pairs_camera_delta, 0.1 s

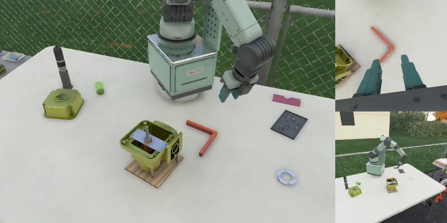R 201 -52 962, -14 46 87, 93 -24 28, 38. Camera 810, 0 -76 -65

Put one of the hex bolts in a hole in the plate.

position x=+52 y=-13 z=+15 rotation rx=+4.0 ry=+4.0 rz=+5.3 grip=-3
